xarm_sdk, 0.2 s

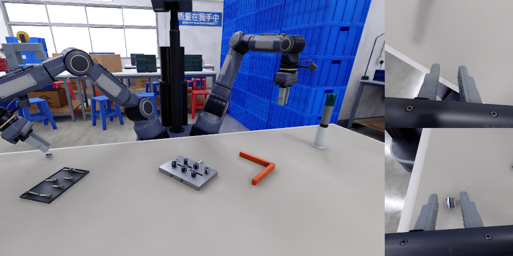R 294 -535 45, -14 59 -79, 97 23 0, 30. L 332 400 173, 1 0 -100, 50 -86 1, 25. Base. Camera 1046 -164 369, -91 22 -36, 23 97 0
right.set_servo_cartesian([294.3, -534.6, 45.2, -179.8, -37.5, 103.2])
right.set_gripper_position(234)
left.set_servo_cartesian([332.1, 399.8, 172.8, 179.6, -0.3, 30.3])
left.set_gripper_position(197)
base.move(0.0, 0.0, 0.0)

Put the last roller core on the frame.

right.set_servo_cartesian([294.6, -535.2, 44.3, -179.8, -37.5, 103.2])
left.set_servo_cartesian([332.0, 399.6, 172.9, 179.6, -0.3, 30.3])
base.move(-0.1, 0.0, 0.0)
